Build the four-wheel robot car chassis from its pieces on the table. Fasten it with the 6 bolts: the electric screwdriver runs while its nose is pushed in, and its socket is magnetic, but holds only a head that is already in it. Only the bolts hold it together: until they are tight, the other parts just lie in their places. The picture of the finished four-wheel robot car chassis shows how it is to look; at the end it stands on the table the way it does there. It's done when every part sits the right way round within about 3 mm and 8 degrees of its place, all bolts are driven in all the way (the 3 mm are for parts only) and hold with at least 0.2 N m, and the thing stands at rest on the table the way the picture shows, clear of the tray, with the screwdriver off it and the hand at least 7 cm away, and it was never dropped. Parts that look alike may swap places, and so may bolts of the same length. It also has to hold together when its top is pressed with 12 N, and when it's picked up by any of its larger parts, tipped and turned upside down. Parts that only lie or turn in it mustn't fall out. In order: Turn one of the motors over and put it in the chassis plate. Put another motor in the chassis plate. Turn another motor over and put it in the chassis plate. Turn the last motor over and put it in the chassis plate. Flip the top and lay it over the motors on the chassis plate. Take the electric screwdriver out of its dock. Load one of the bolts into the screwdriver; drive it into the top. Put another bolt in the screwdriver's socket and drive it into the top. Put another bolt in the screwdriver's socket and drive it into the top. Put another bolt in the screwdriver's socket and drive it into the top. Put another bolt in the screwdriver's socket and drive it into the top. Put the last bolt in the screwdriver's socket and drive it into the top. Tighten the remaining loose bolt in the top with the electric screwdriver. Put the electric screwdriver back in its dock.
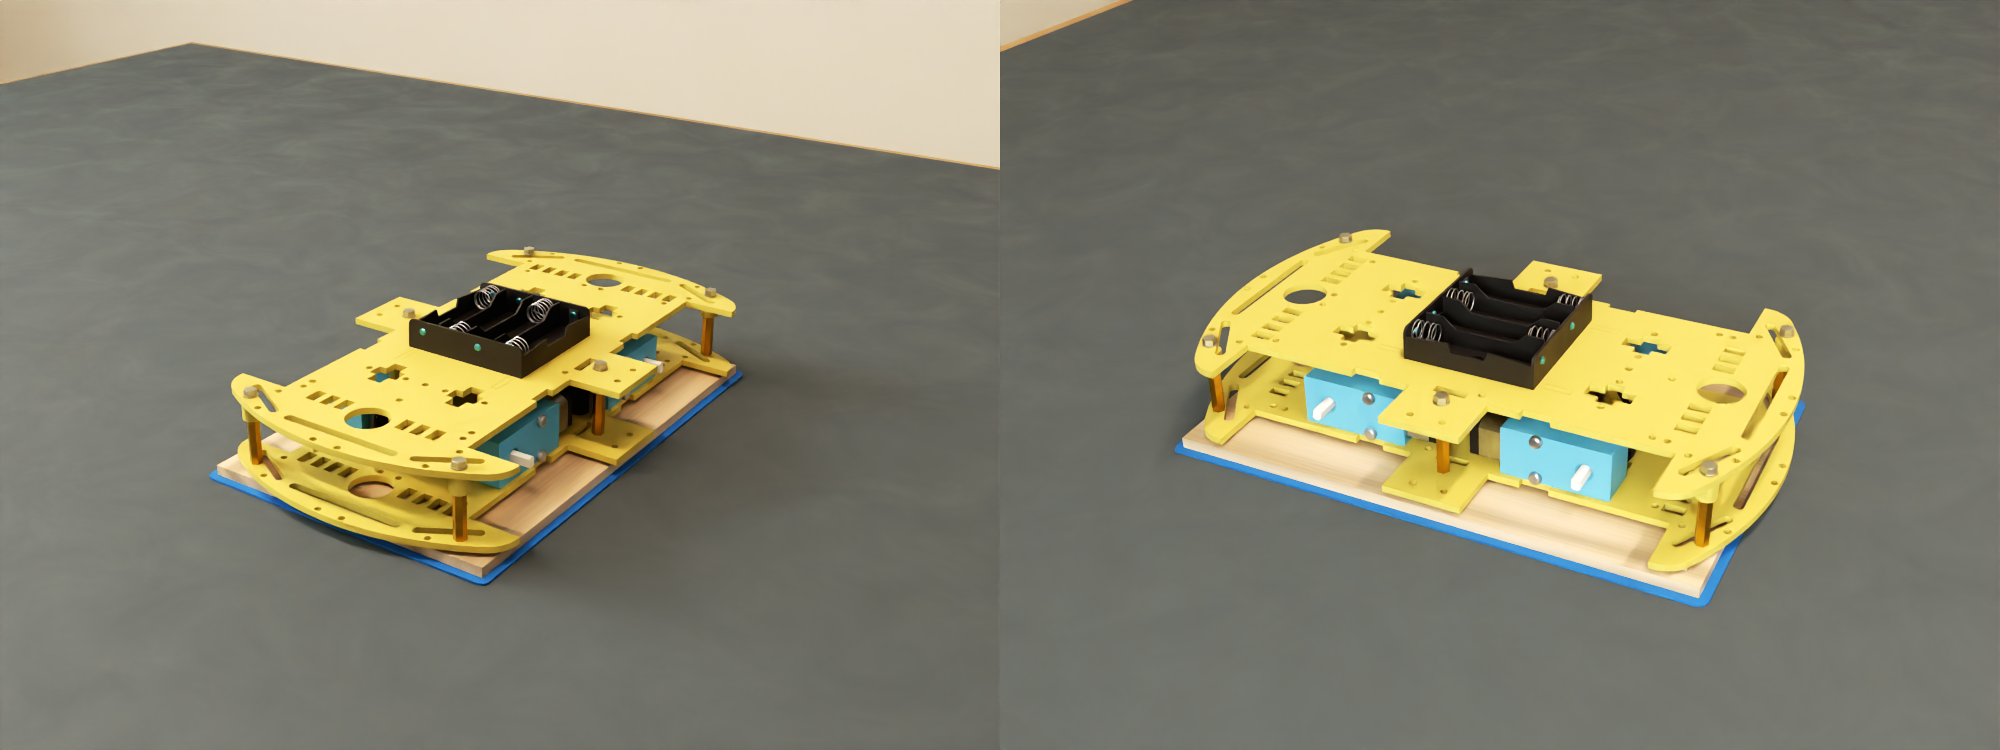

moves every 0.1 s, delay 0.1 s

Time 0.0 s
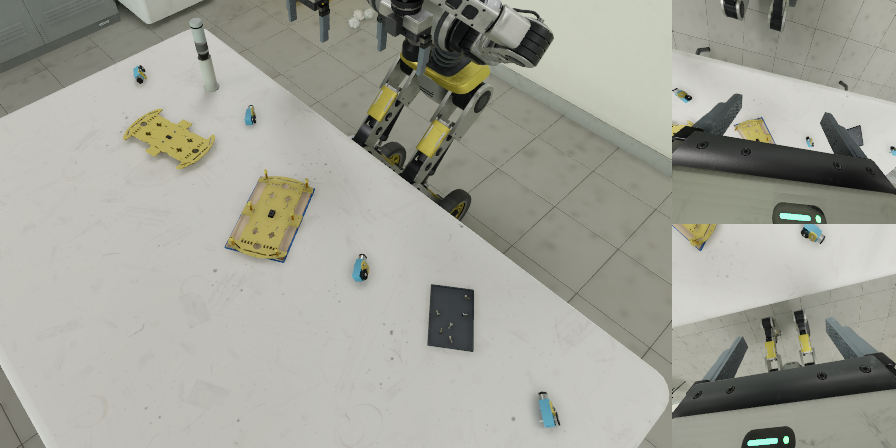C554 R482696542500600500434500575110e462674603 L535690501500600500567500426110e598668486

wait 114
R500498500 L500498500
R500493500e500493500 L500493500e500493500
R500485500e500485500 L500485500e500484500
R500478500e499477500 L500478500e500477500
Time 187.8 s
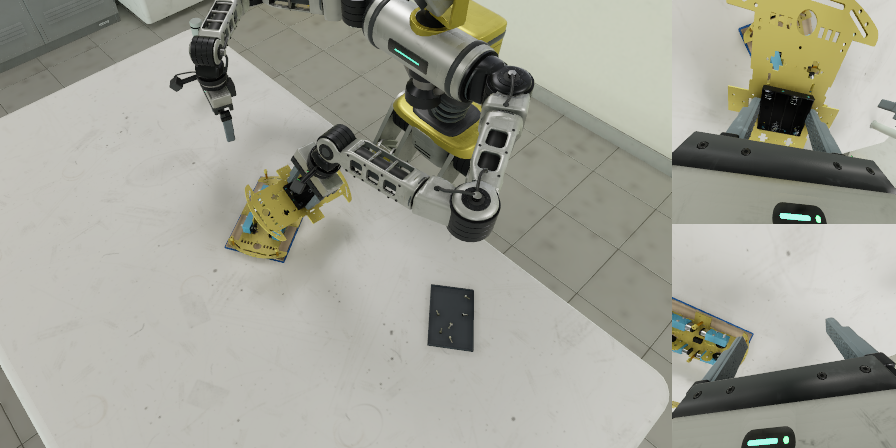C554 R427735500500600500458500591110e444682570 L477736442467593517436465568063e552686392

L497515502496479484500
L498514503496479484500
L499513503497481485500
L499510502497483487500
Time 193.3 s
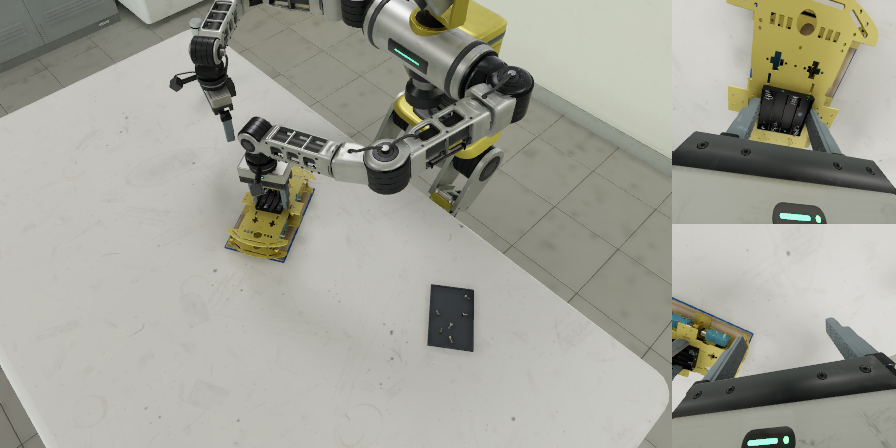C554 R427735500500600500458500591110e444682570 L459751449505600499404505529063e522689419

hold
hold
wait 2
L500501500
L500504499
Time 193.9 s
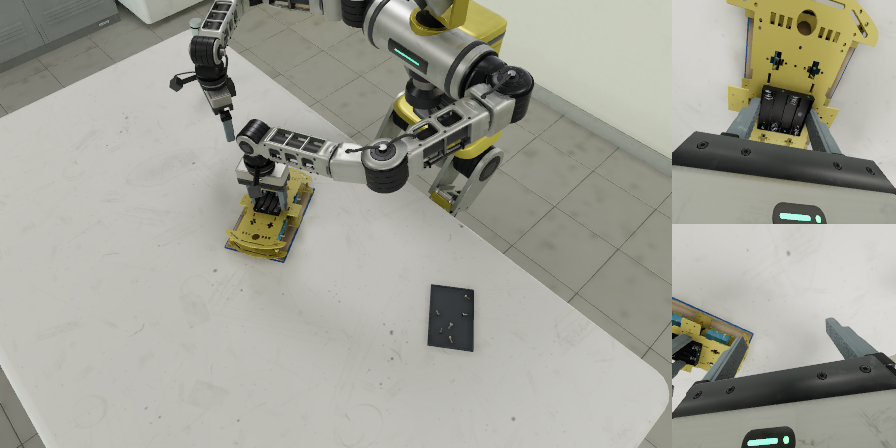C554 R427735500500600500458500591110e444682570 L458753449504600499404504529063e521689421

L500506499
L500504501
L501502502
L501502503
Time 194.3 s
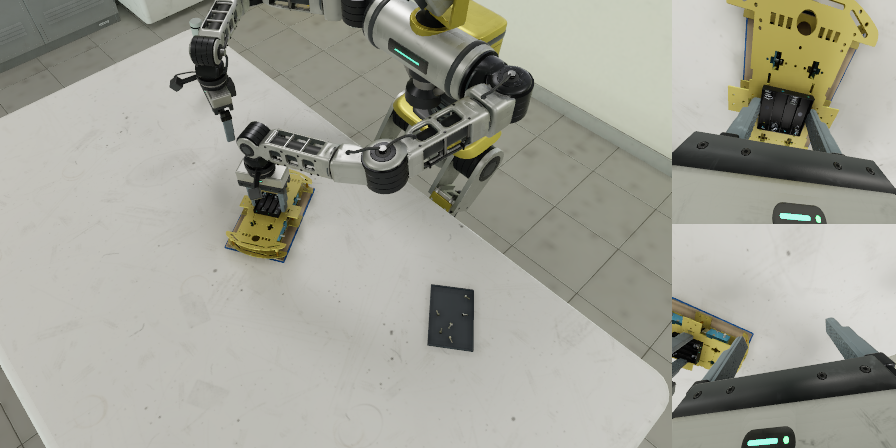C554 R427735500500600500458500591110e444682570 L458754449504600499404504529063e521690421

L501502503
L500502502
L499502499
L499502497
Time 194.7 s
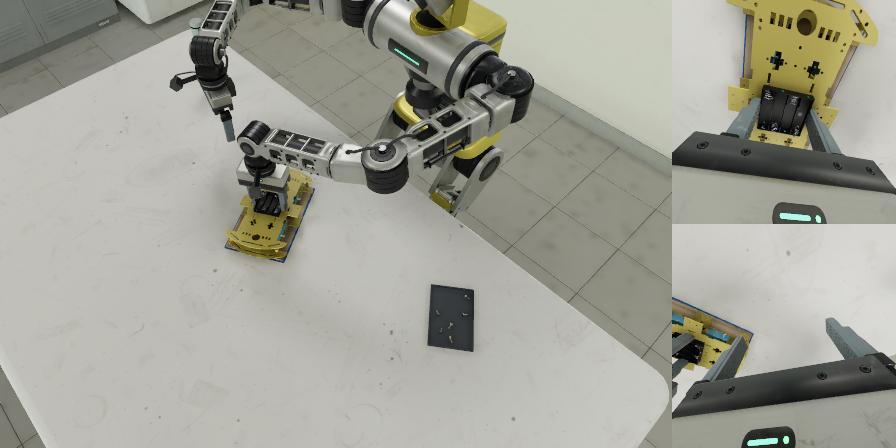C554 R427735500500600500458500591110e444682570 L458754449503600499404504529063e521690421

L500503497
L500503499
L501502500
L501502502
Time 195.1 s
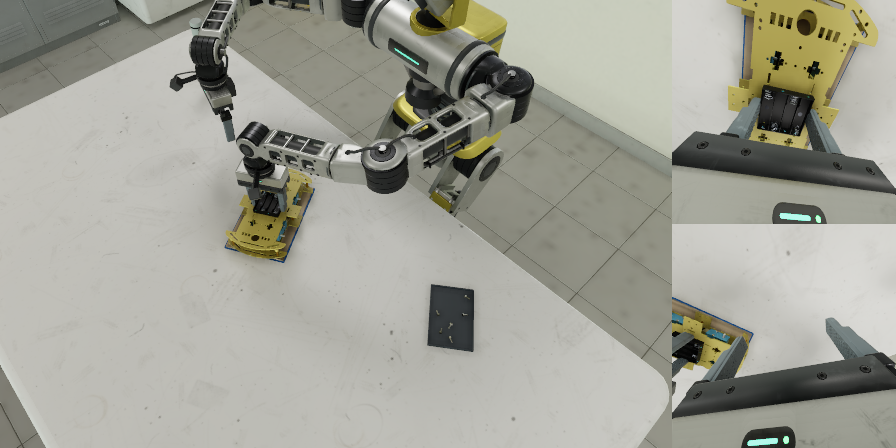C554 R427735500500600500458500591110e444682570 L457754449504600500404504529063e521690421

hold
L500501500
L500501498
L499500497
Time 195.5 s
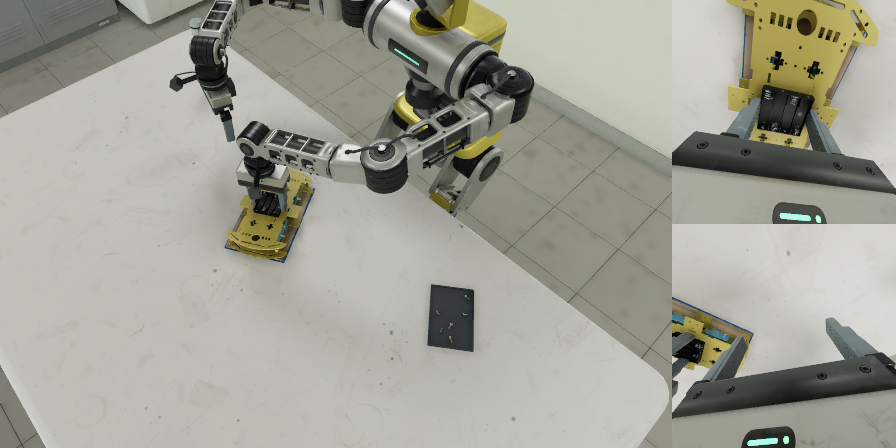C554 R427735500500600500458500591110e444682570 L458755449504600499404504529063e521690421

hold
L499500499
L500500501
L500501502
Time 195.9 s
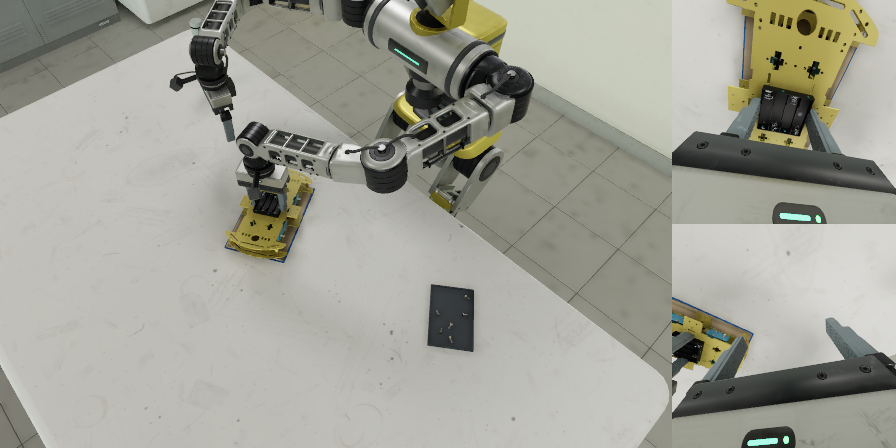C554 R427735500500600500458500591110e444682570 L457755449504600499404504529063e521690421

hold
L499501500
L498501499
L498501497
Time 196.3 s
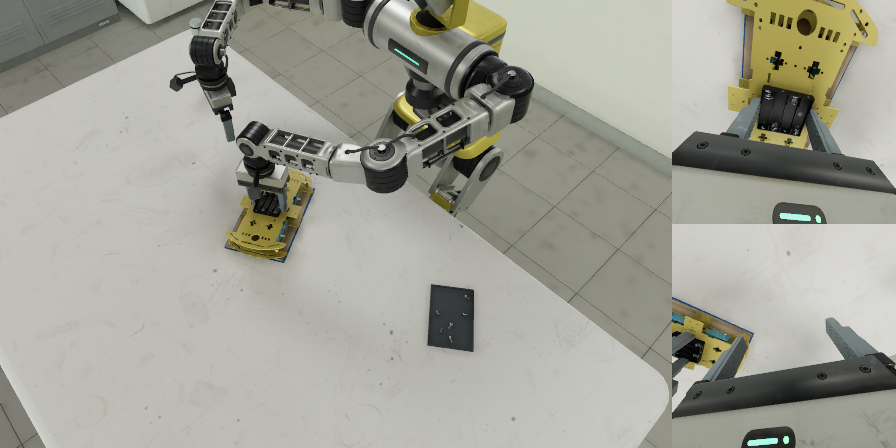C554 R427735500500600500458500591110e444682570 L457755449504600499404504529063e521690421

hold
L499501498
L499502501
L499501502
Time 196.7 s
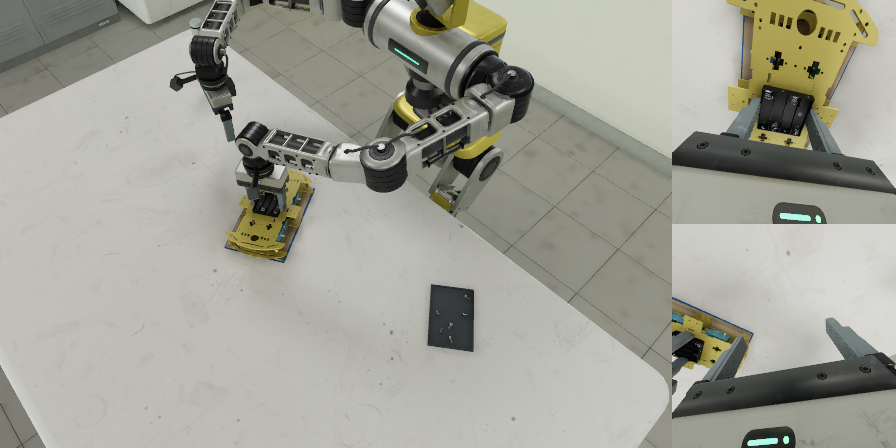C554 R427735500500600500458500591110e444682570 L457755449504600499404504529063e521690422

L500501503
hold
L501501502500501501500
L500501500
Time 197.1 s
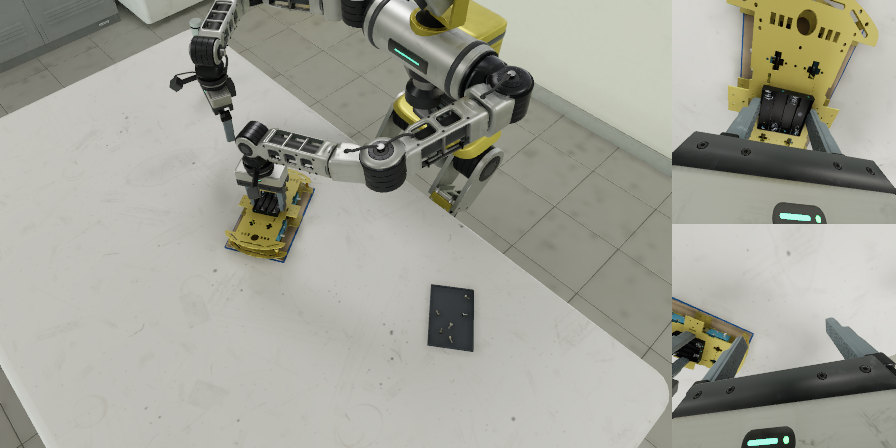C554 R427735500500600500458500591110e444682570 L457755450504600499404504529063e521690422

L500501498
L499501497
L500501497
hold
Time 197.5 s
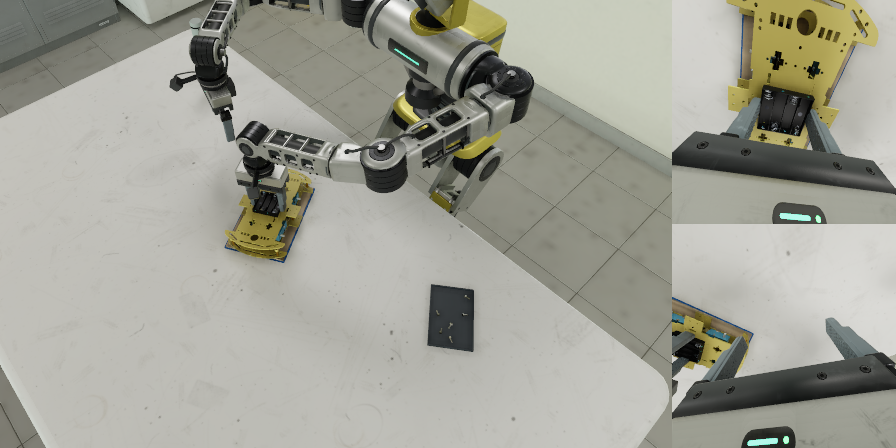C554 R427735500500600500458500591110e444682570 L457755449504600499405504530063e521690421

L501501500
L502501502
hold
L501501500
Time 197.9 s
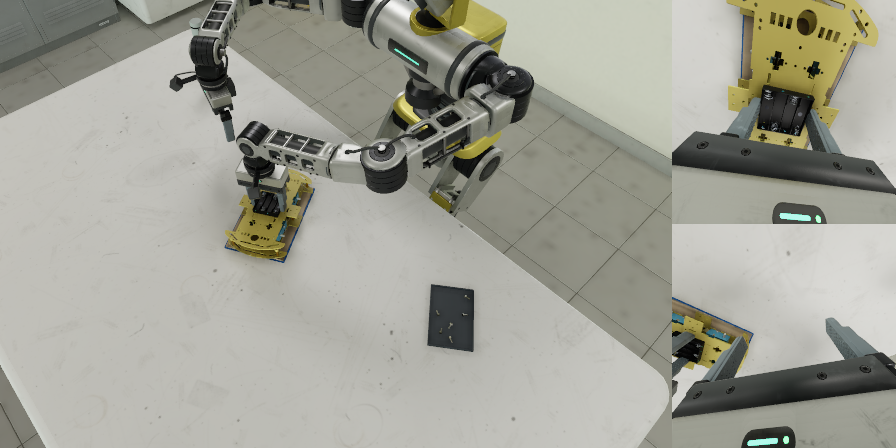C554 R427735500500600500458500591110e444682570 L457755449503600499404503529063e521690421

L501502499
L501502497
hold
L500502499
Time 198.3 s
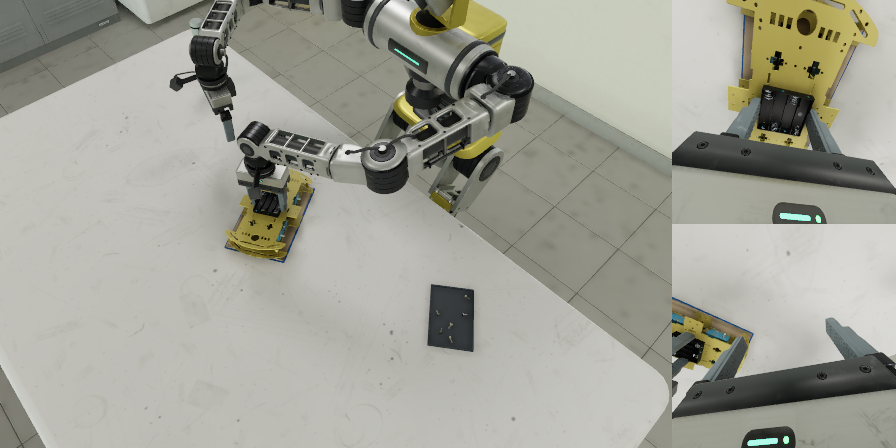C554 R427735500500600500458500591110e444682570 L458755449503600499405503530063e521690421

L501502500
L501502502
L502502502
L502502501
L501501499
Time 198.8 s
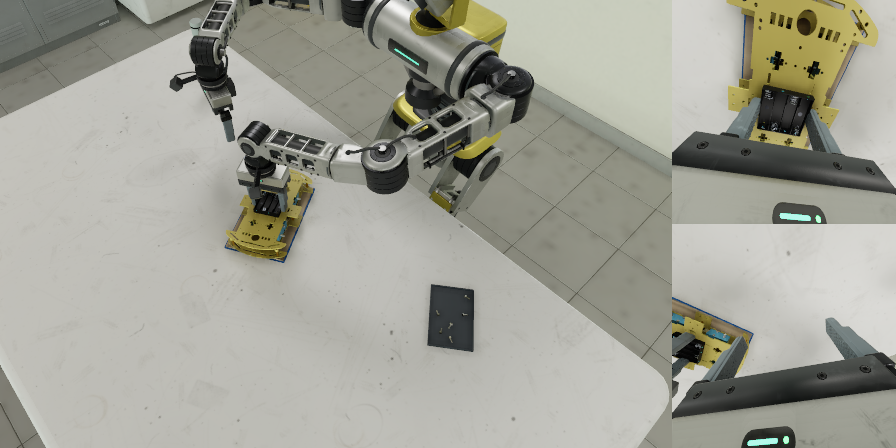C554 R427735500500600500458500591110e444682570 L458755449503600499404503529063e521690421

L500501497
L500501496
L501501498
L502501499
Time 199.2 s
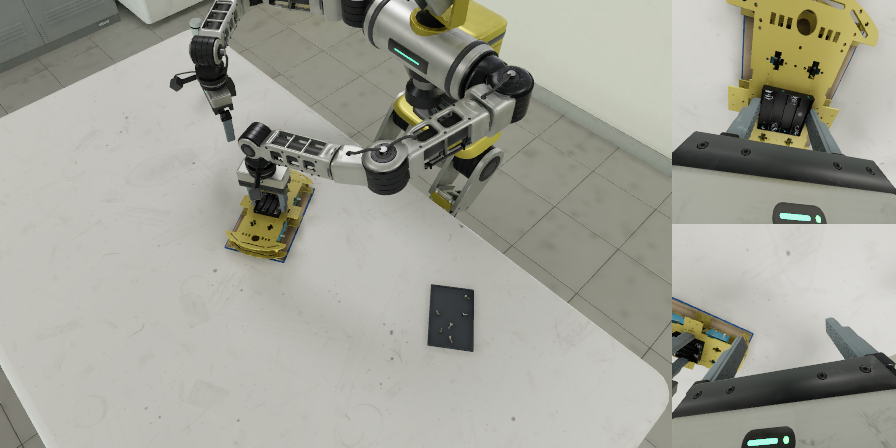C554 R427735500500600500458500591110e444682570 L458755449503600500405503530063e522690420

L502501501
L502501501500500500500
L500501500500500501500
L498501499500500501500
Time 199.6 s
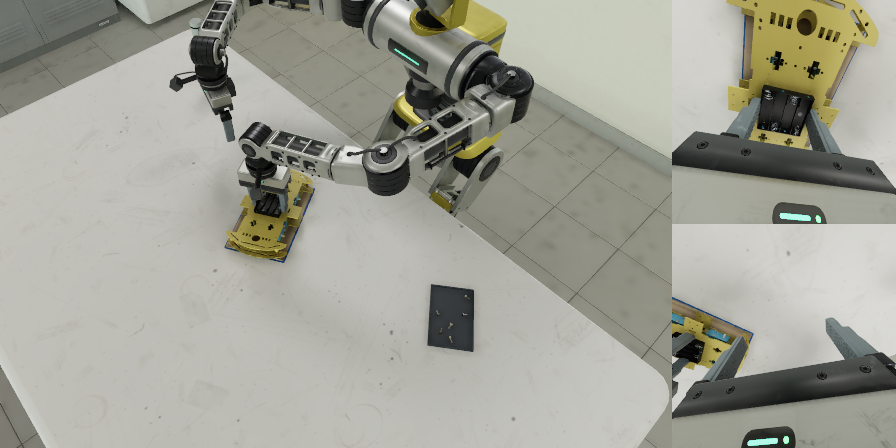C554 R427735500500600500458500591110e444682570 L458755449502600500404502529063e522690420

L498501499
L499502499
hold
hold
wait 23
